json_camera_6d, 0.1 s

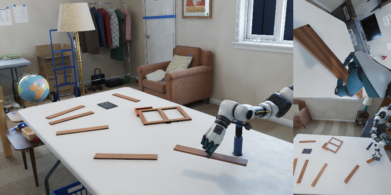R 265 249 1248, -33 87 37, -42 22 -88, 25, tips 16 19 107, 17 74 107, 6 45 63, -10 43 56, -22 42 51. Base. Camera 692, -4 -96 -29
{"arm": {"position": [0.265, 0.249, 1.248], "rotation": [0.845, 0.449, -0.292, -0.420, 0.216, -0.881], "gripper": 0.025, "thumb": [0.016, 0.019, 0.107], "index": [0.017, 0.074, 0.107], "middle": [0.006, 0.045, 0.063], "ring": [-0.010, 0.043, 0.056], "little": [-0.022, 0.042, 0.051]}, "base": [0.000, 0.000, 0.000]}

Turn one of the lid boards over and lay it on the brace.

{"arm": {"position": [0.265, 0.220, 1.240], "rotation": [0.844, 0.450, -0.293, -0.419, 0.212, -0.883], "gripper": 0.010, "thumb": [0.017, 0.031, 0.104], "index": [0.018, 0.063, 0.103], "middle": [0.006, 0.045, 0.063], "ring": [-0.010, 0.042, 0.057], "little": [-0.021, 0.042, 0.051]}, "base": [0.000, 0.000, 0.000]}
